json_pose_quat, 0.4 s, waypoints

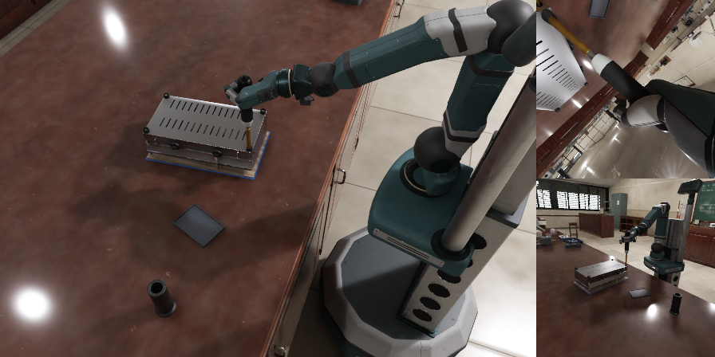R 545 198 277, 97 -20 -14, 18 98 -13, 0, tips 35 61 104, 20 35 71, 5 34 71. Base. Camera 13 847 944, 34 -53 -78, -84 -53 -1
{"arm": {"position": [0.545, 0.198, 0.277], "rotation": [0.648, 0.027, 0.753, -0.108], "gripper": 0.000, "thumb": [0.035, 0.061, 0.104], "index": [0.020, 0.035, 0.071], "middle": [0.005, 0.034, 0.071]}, "base": [0.000, 0.000, 0.000]}

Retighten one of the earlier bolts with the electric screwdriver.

{"arm": {"position": [0.546, 0.198, 0.275], "thumb": [0.034, 0.064, 0.102], "index": [0.021, 0.046, 0.056], "middle": [0.006, 0.043, 0.056]}}
